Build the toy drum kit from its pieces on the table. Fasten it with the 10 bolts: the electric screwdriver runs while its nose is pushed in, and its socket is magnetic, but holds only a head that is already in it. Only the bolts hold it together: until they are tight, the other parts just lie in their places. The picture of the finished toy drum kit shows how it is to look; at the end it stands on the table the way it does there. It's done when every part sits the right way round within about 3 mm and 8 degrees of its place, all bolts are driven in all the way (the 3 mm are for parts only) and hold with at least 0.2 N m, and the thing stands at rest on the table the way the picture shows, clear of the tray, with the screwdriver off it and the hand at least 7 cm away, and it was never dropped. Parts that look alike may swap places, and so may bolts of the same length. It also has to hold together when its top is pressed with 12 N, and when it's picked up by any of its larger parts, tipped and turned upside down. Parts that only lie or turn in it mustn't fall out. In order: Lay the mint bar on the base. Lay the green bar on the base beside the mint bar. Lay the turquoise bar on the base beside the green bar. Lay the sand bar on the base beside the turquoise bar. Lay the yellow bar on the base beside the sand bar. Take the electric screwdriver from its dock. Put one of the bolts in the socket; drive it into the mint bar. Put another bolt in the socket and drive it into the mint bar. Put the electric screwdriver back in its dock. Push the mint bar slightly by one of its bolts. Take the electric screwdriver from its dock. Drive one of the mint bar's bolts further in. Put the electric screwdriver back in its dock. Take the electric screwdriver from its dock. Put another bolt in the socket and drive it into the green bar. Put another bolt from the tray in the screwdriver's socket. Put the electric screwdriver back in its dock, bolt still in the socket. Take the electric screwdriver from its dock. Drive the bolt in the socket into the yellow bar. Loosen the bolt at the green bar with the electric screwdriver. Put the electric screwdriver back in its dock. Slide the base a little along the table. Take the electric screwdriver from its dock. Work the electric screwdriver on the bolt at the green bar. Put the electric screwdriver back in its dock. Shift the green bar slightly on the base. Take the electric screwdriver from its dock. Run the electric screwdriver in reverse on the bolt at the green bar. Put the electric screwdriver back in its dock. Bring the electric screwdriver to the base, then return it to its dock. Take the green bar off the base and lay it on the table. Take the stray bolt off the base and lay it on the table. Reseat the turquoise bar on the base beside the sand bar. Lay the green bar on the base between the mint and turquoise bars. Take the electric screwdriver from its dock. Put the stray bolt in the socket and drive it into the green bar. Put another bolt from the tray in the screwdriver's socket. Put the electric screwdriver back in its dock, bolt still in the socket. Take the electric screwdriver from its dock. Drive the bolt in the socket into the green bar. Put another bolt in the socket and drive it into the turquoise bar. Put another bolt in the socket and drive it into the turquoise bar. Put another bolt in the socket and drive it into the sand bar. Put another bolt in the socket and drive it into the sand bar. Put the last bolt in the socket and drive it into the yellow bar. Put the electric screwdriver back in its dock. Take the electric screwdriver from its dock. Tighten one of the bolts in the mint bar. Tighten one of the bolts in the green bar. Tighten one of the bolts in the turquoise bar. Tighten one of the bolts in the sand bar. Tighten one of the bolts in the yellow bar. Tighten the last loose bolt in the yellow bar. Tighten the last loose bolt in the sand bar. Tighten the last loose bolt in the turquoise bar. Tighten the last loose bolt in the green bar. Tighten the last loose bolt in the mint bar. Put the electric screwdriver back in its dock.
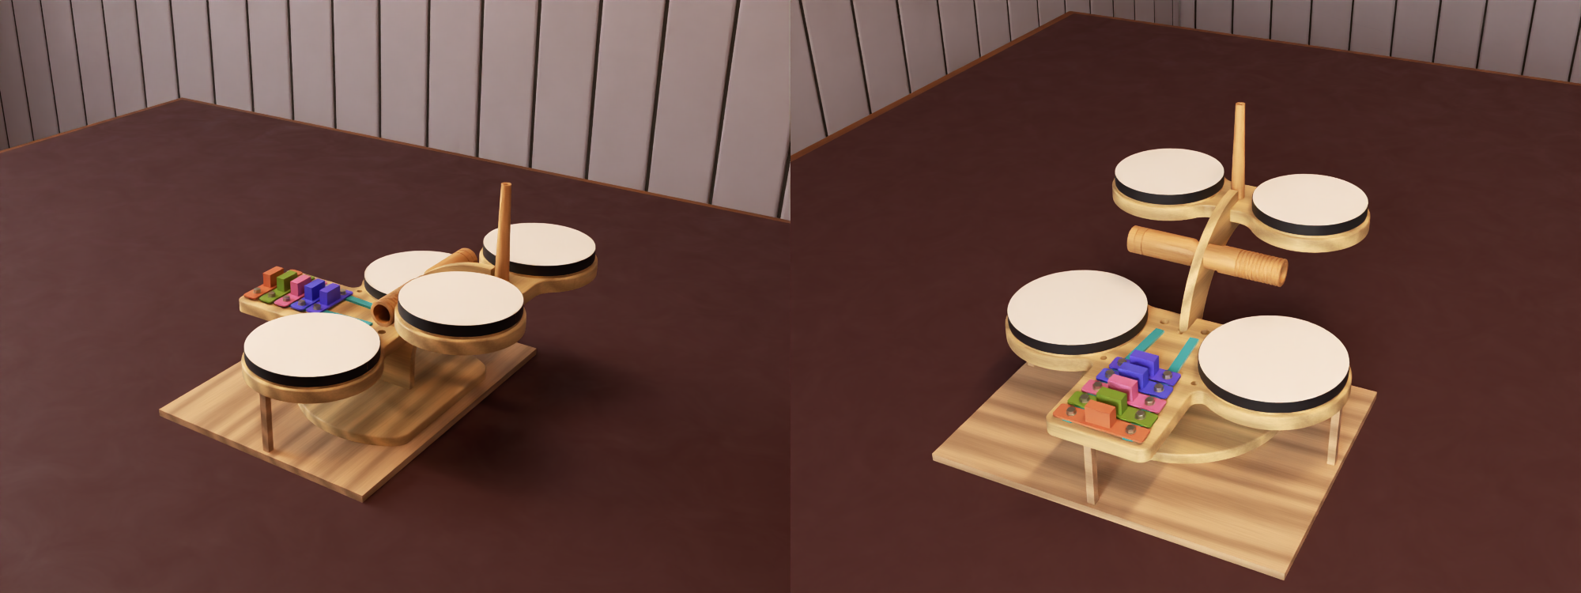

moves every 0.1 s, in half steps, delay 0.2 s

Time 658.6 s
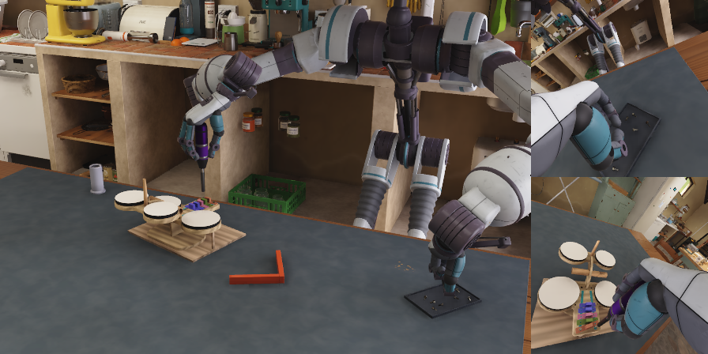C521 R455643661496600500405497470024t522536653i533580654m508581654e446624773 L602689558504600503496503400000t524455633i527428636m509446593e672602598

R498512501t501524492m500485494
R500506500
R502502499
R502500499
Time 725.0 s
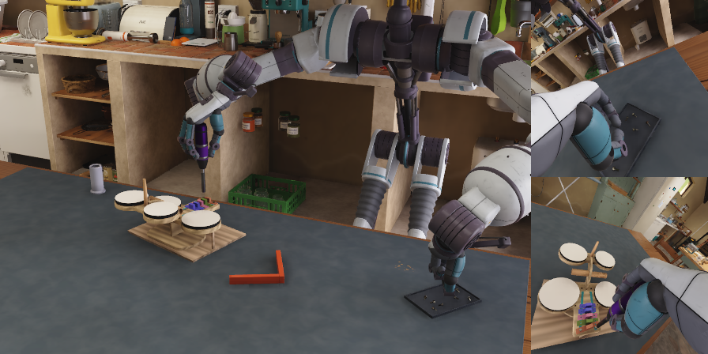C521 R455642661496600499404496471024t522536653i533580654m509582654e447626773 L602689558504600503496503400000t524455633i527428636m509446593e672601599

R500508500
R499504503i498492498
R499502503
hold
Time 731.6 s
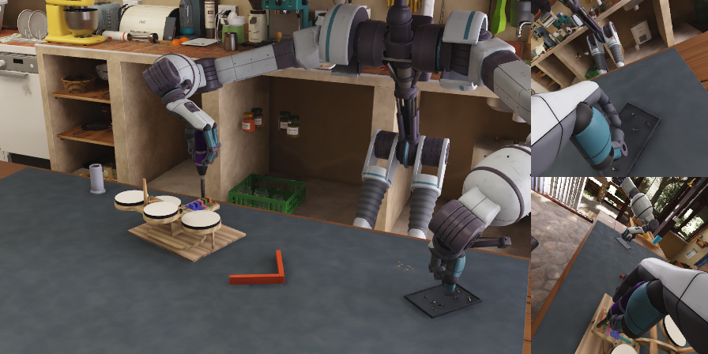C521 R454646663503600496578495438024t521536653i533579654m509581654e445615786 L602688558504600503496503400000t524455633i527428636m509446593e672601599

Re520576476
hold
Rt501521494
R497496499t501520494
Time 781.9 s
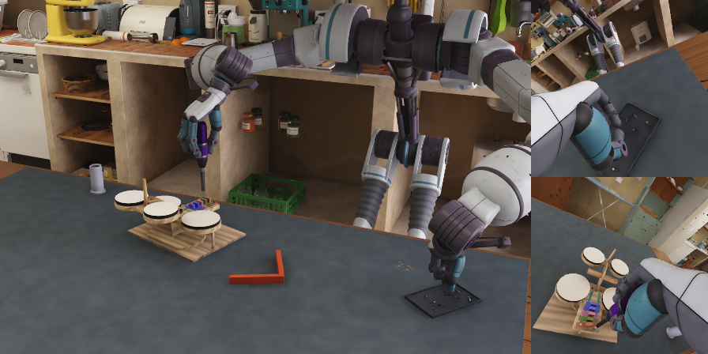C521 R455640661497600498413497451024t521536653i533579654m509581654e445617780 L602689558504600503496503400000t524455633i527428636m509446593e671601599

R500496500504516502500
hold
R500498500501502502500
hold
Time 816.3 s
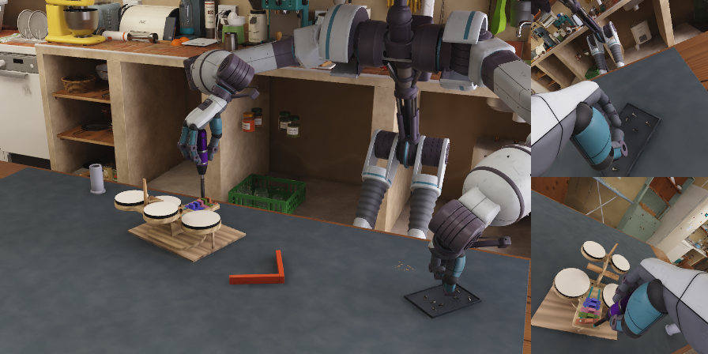C521 R454645662496600501424497435024t522536653i533579654m509581654e444608789 L602689558504600503496503400000t524455633i527428636m509446593e672601599

R502500499499462498500
R502500499499462498500t500523493
R501500502500464500500
R500500504500464500500
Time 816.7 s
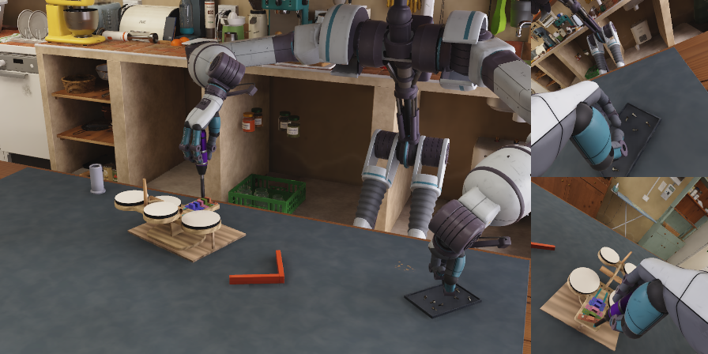C521 R455645662496600500442497419024t522536653i533579654m509581654e445599797 L602689558504600503496503400000t524455633i527428636m509446593e672601599

R499500503499462498500
R498500504499462498500
R497500502499462498500
R498500501499462498500
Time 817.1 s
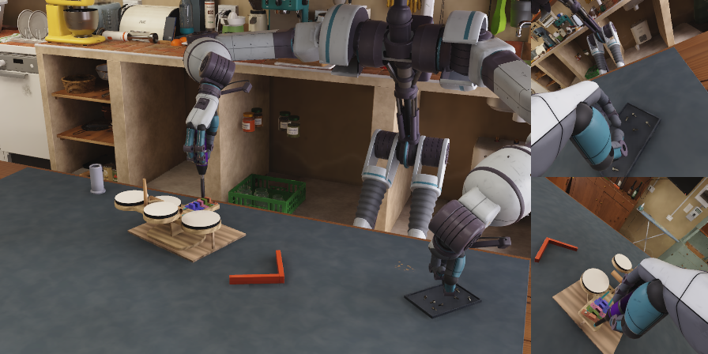C521 R455645662496600499466497406024t522536653i533579654m509581654e445591802 L602689558504600503496503400000t524455633i527428636m509446593e672601599

R497500499499464498500
R497500499499464498500
R500500500500462500500
R500500500500462500500
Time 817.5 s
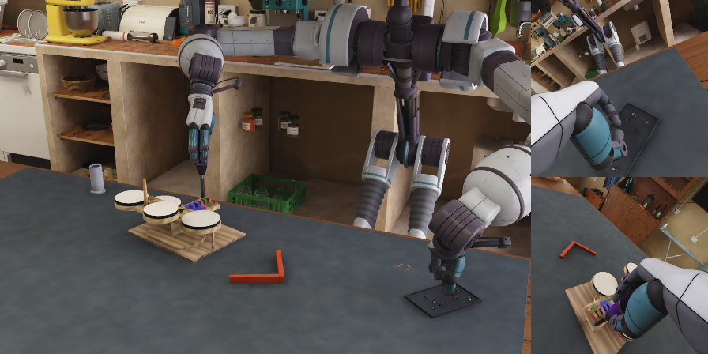C521 R454645662497600497492497400024t521536653i533579654m509581654e446588804 L602689558504600503496503400000t524455633i527428636m509446593e672601599

R500500500500464500500
R498500501499464498500
R498500501499464498500
R498500501500464500500
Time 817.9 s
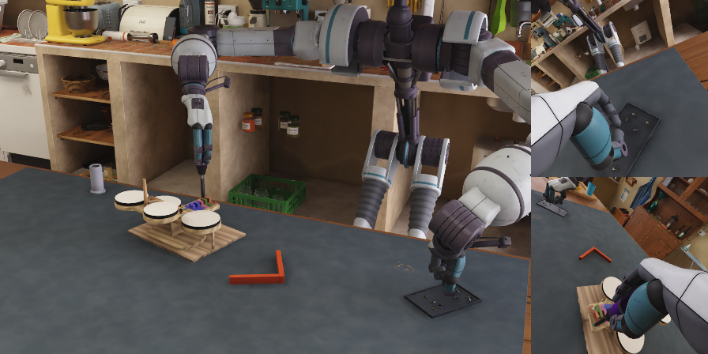C521 R454645662497600496519497402024t521536653i533579654m509581654e445590802 L602689558504600503496503400000t524455633i527428636m509446593e672601599

R500500500502462499500
R499500498502462499500
R499500498500464500500
R498502501500464500500
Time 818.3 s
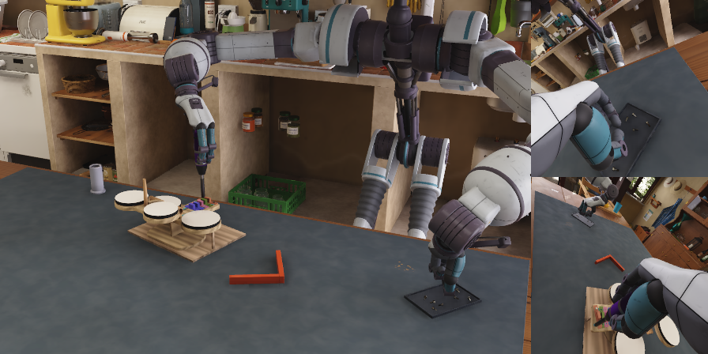C521 R454645662499600495547496412024t521536653i533579654m509581654e445597798 L602689558504600503496503400000t524455633i527428636m509446593e672601599

R498500501502462499500
R497500499503462501500
R499500498503464501500
R500502500500472500500
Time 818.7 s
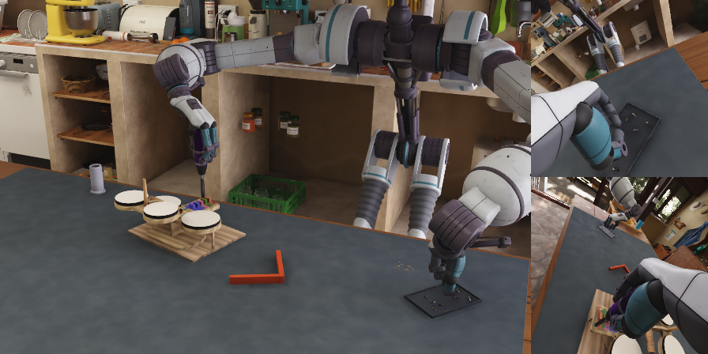C521 R454645663500600495567496426024t521536653i533579654m509581654e444605791 L602688558504600503496503400000t524455633i527428636m509446593e672601599

R500502500500486500500
R500500500
R501500502503500501500
hold
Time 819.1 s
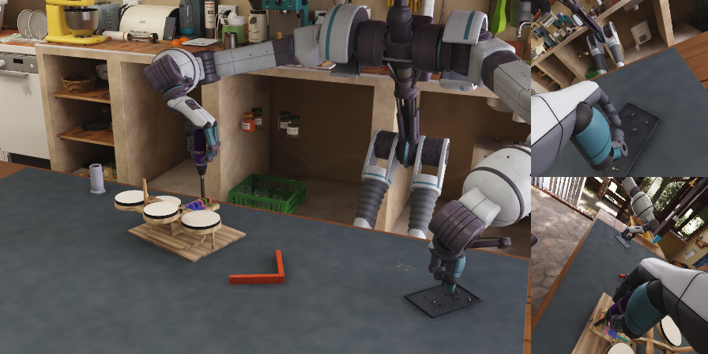C521 R454645662501600495578496438024t521536653i533579654m509581654e444609787 L602689558504600503496503400000t524455633i527428636m509446593e672601599

hold
hold
Re522594475
hold
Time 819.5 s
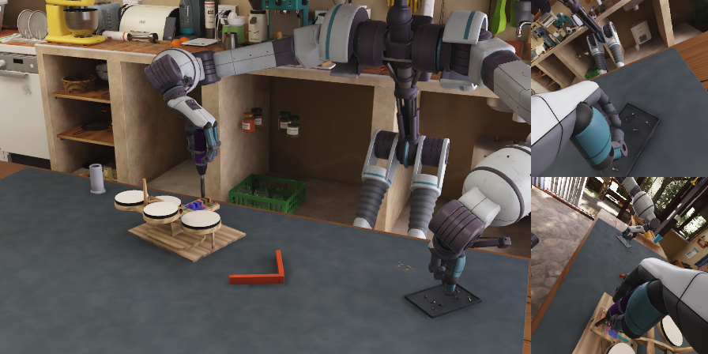C521 R454645663501600496578497438024t521536653i533579654m509581654e444609787 L602689558504600503496503400000t524455633i527428636m509446593e672601599

R500506500
hold
hold
hold
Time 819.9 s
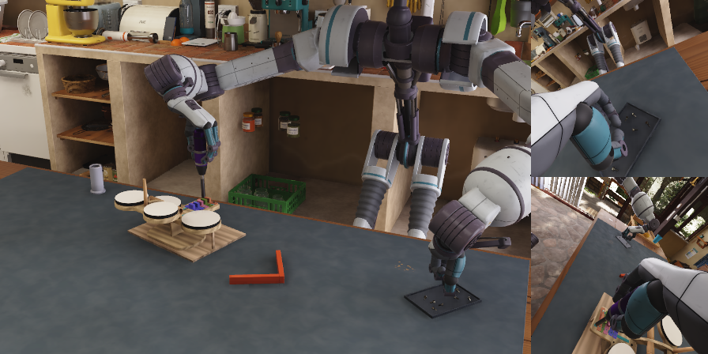C521 R454645662501600496578497437024t521536653i533579654m509581654e447621783 L602688558504600503496503400000t524455633i527428636m509446593e672602598

hold
hold
hold
hold
hold
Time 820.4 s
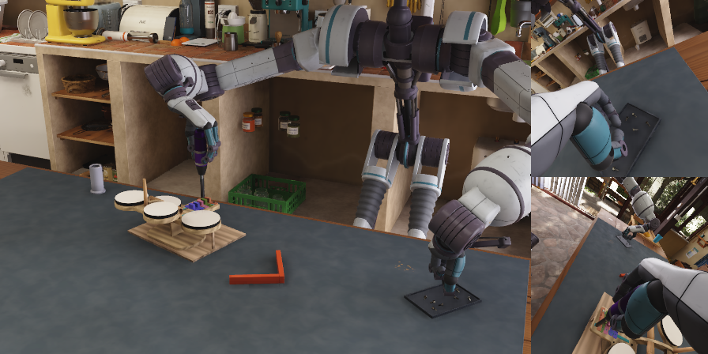C521 R454645663500600496578497437024t521536653i533579654m509581654e447621783 L602689558504600503496503400000t524455633i527428636m509446593e672602598

R500500500500504500500
R498500501500506500500
R498498501500510500500
R499494498500510500500
R500492500500508500500
R502486499497516499500
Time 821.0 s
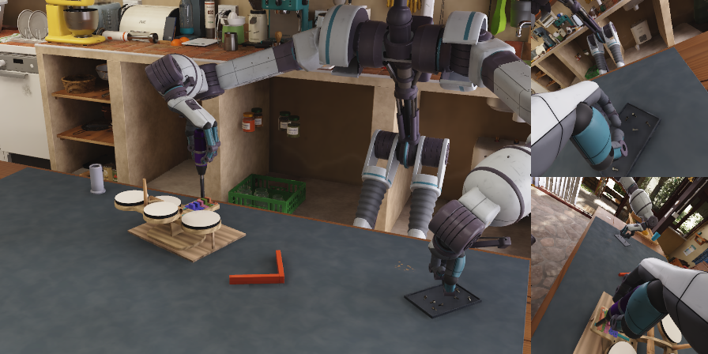C521 R454645663500600496574497433024t521536653i533579654m509581654e447620785 L602689558504600503496503400000t524455633i527428636m509446593e672602598

R504482500497530499500
R504478500498544501500
R504480500499554503500
R502484499497560502500
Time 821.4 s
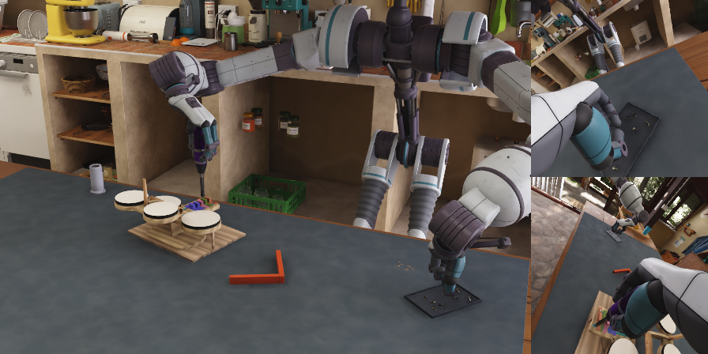C521 R454642662500600496563497422024t521536653i533579654m509581654e447615791 L602689558504600503496503400000t524455633i527428636m509446593e672602598

R503488501497564502500
R503490501498564501500
R503492498497564499500
R502494496497564499500
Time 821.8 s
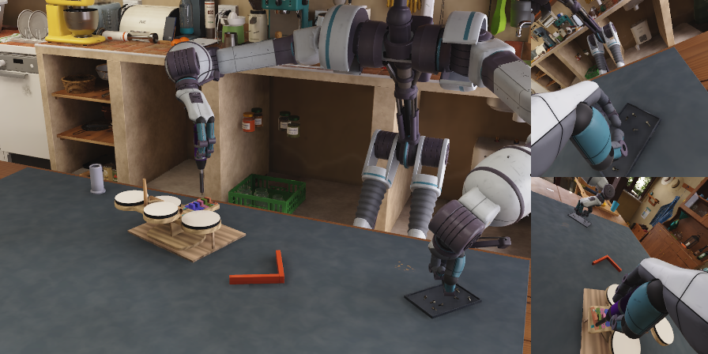C521 R454640662496600497524497403024t521536653i533579654m509581654e446603801 L602689558504600503496503400000t524455633i527428636m509446593e672602598

R502496496498566501500
R502496496498566501500
R502496496499564503500
R502498496501564502500
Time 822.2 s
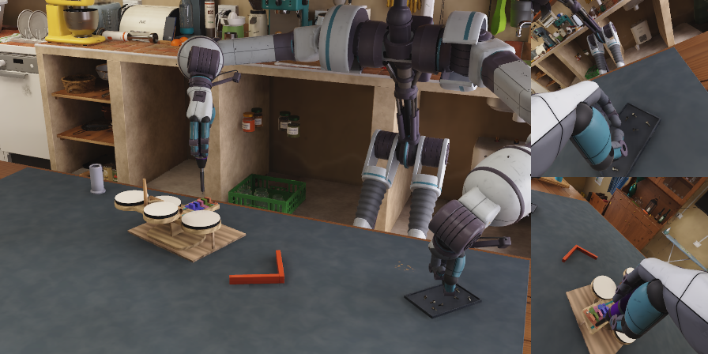C521 R455640662496600498472497404024t521536653i533579654m509581654e446603801 L602689558504600503496503400000t524455633i527428636m509446593e672602598

R502498496501568502500
R501498497501568502500
R501496497501564502500
R500496496501562502500
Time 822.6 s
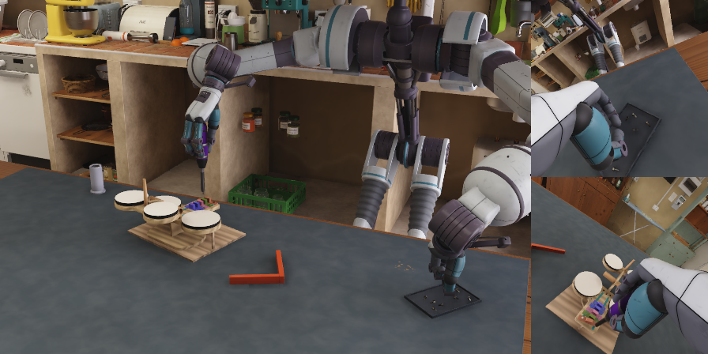C521 R455640661496600500431497428024t521536653i533579654m509581654e447618789 L602689558504600503496503400000t524455633i527428636m509446593e672602598

R500496496502562503500e501538410
R501496497504552502500e493502429
R501494497504536502500e488480454
R502496499501520502500e490482473
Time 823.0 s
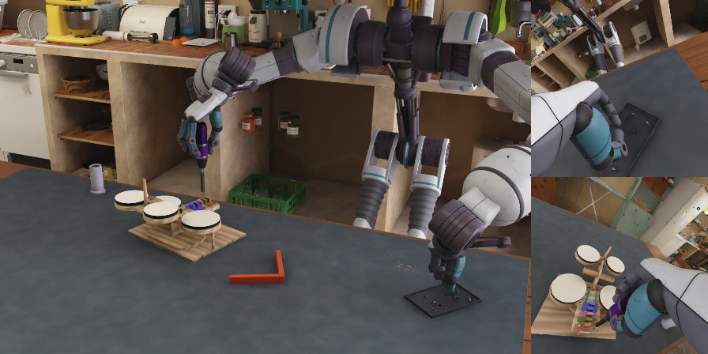C521 R455640661496600501409497459024t521536653i533579654m509581654e447625773 L602689558504600503496503400000t524455633i527428636m509446593e672601599

R501496502501508502500
R501496502
hold
hold
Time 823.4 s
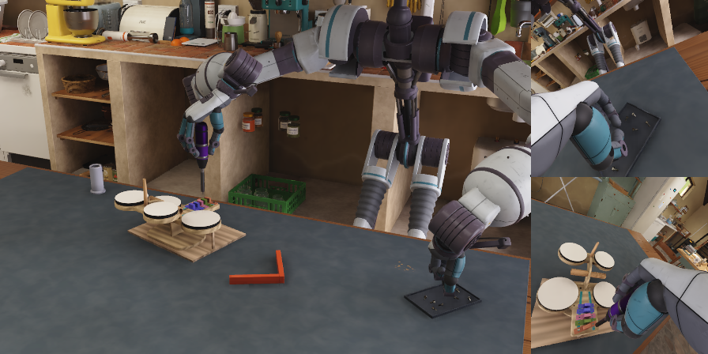C521 R455639661496600503405497471024t521536653i533579654m509581654e446623770 L602689558504600503496503400000t524455633i527428636m509446593e672602598

Rt501523492
hold
hold
Rt501524492
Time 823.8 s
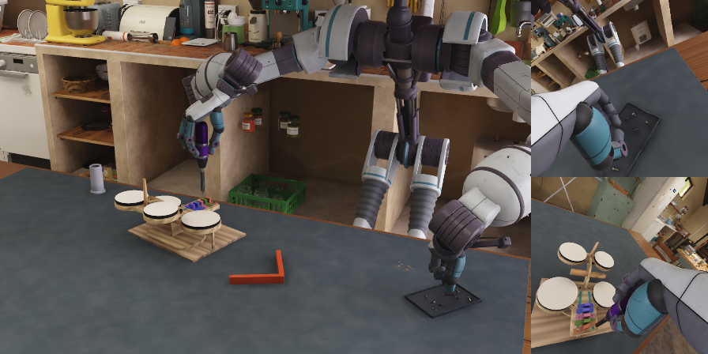C521 R455639661495600503405497470024t521536653i533579654m509581654e446623770 L602689558504600503496503400000t524455633i527428636m509446593e672602598

Rt501525492i499492498m500485494
hold
hold
hold
Rt501524492
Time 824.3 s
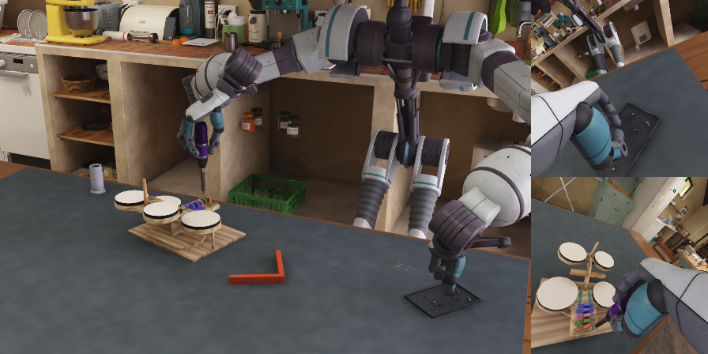C521 R455639661495600503405497470024t521536653i533579654m509582654e446623770 L602689558504600503496503400000t524455633i527428636m509446593e672602598

hold
Rt501524493i499493498m499486494
hold
R500498500
R500502500t501523493e497486507
R499508503e494478513
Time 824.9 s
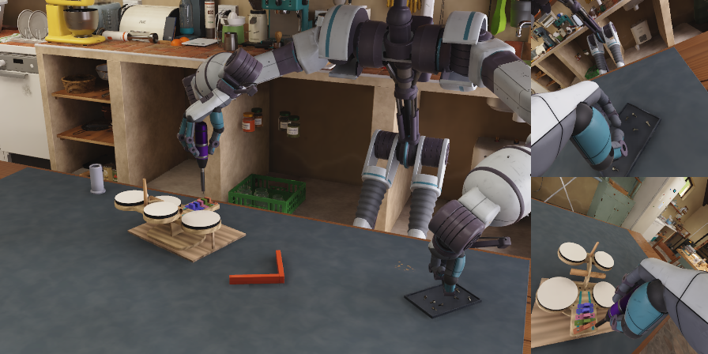C521 R455639661495600503405497470024t521536653i533579654m509582654e446623770 L602689558504600503496503400000t524455633i527428636m509446593e672602598

R499512503498500501500t501522493e494478518
R500516504
R498510501
R500510500
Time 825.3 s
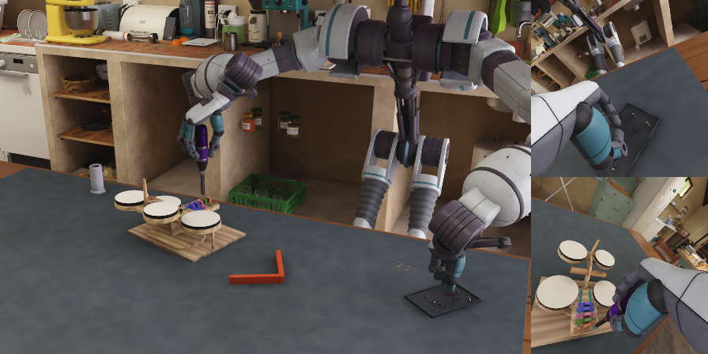C521 R455642661495600502405496470024t521536653i533579654m509582654e445619772 L602688558504600503496503400000t524455633i527428636m509446593e672601599

R502506499
hold
hold
R500498500
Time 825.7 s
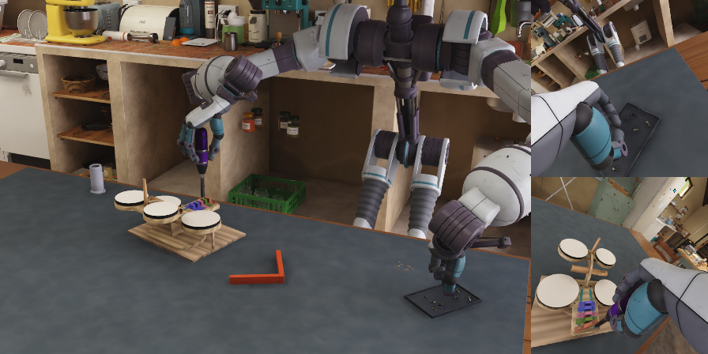C521 R455644661495600502405496470024t521536653i533579654m509582654e445620773 L602689558504600503496503400000t524455633i527428636m509446593e672601599

Rt502522493
hold
hold
Rt501522493
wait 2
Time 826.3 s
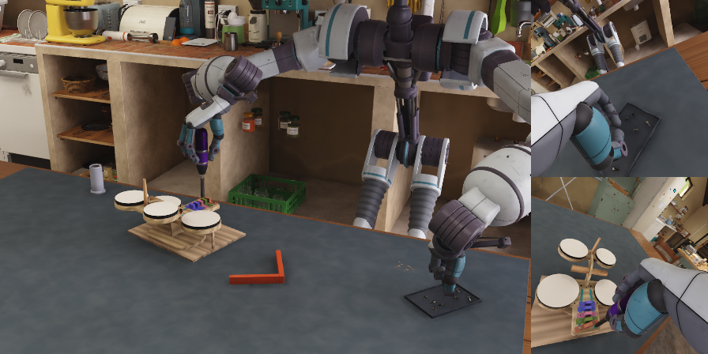C521 R455644661495600502405496470024t522536653i533579654m509581654e445620773 L602689558504600503496503400000t524455633i527428636m509446593e672601599

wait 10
Ri498493498
hold
hold
R501500502t500523493
Rm500486495
R500500500
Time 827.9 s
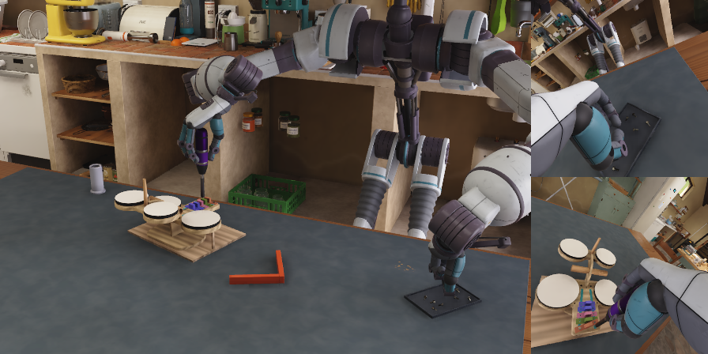C521 R455644661495600502405496470024t522536653i533579654m509581654e445620773 L602689558504600503496503400000t524455633i527428636m509446593e672601599

R500500500
R500502500
Rt501522493
R500502500i499493498
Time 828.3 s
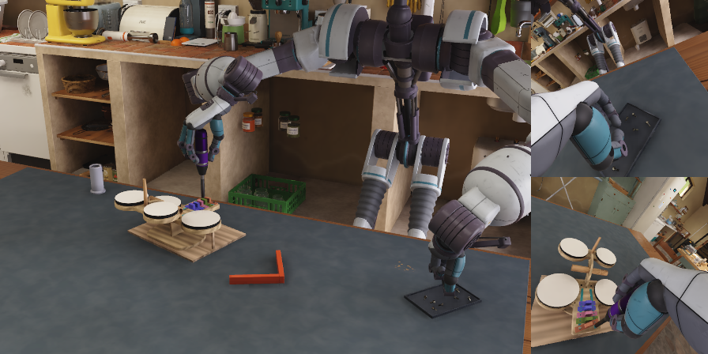C521 R455645661495600502405496470024t521536653i533579654m509582654e445620773 L602689558504600503496503400000t524455633i527428636m509446593e672601599

R500502500500490500500m500486494
R501500502500476500500
R500500504500466500500
R500500504500464500500
R500500504499462498500
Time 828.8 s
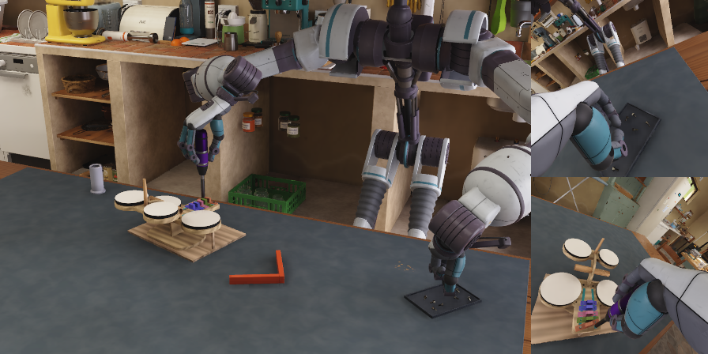C521 R455645661495600502408496460024t521536653i533579654m510582654e445617779 L602689558504600503496503400000t524455633i527428636m509446593e672601599

R499500503499462498500
R499500503499462498500
R498500501497462499500
R500500500497462499500
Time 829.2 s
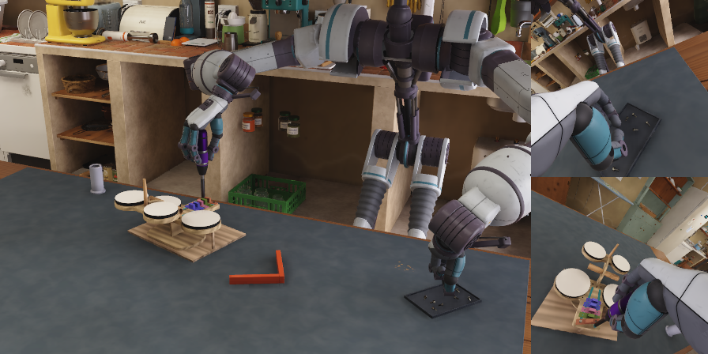C521 R455645662494600501425496434024t521536653i533579654m510582654e444608789 L602689558504600503496503400000t524455633i527428636m509446593e672601599

R500500500500462500500
R501498502500462500500
R501500502499462498500
R499500503499464498500
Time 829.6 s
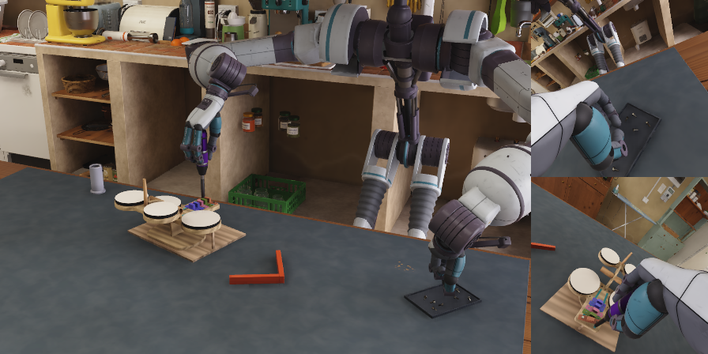C521 R455645662494600499445496416024t521536653i533579654m510582654e445599797 L602689558504600503496503400000t524455633i527428636m509446593e672601599

R499500506499464498500t501523493
R498500504499462498500
R498500504499462498500
R497500502499462498500
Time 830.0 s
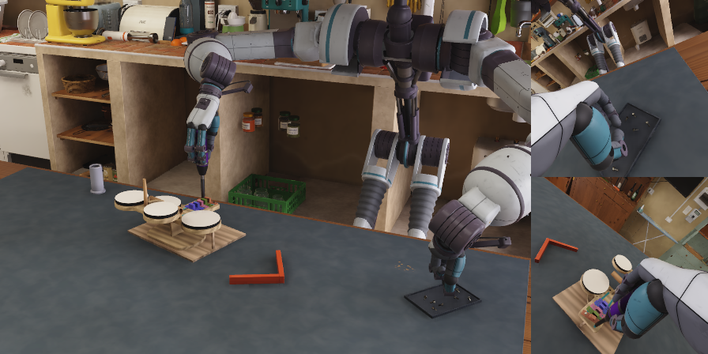C521 R455645662495600498466496406024t521536653i533579654m510582654e445590802 L602689558504600503496503400000t524455633i527428636m509446593e672601599

R497500499500462500500
R497500499500462500500
R500500500499464498500
R498500501499464498500
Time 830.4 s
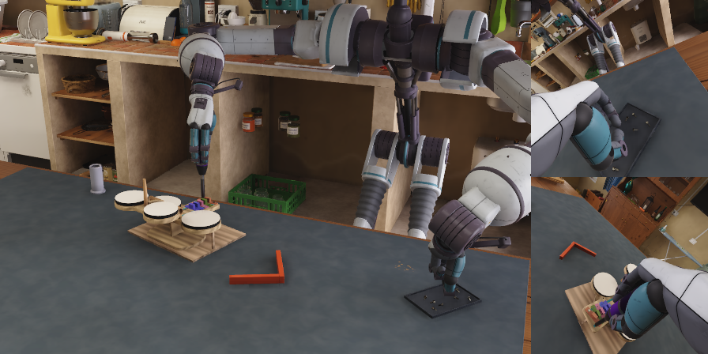C521 R455645662496600496493496400024t521536653i533579654m510582654e446587804 L602689558504600503496503400000t524455633i527428636m509446593e672601599

R499500503500464500500
R498500501502462499500
R498500501502462499500
R498500501500462500500
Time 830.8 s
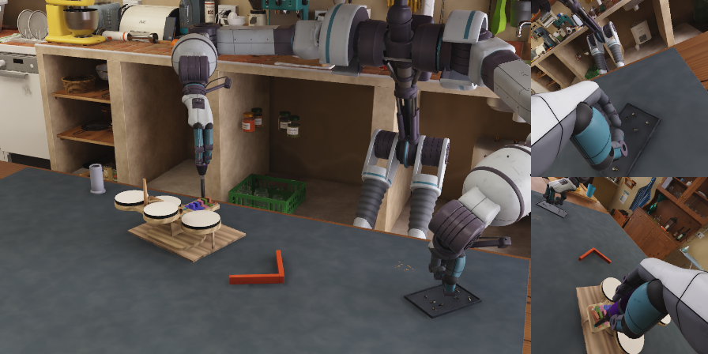C521 R455645663497600495523496403024t521536653i533579654m510582654e446589803 L602688558504600503496503400000t524455633i527428636m509446593e672601599

R498500501500464500500
R498500501502464499500
R497500499502464499500t502523493
R497500499502464499500
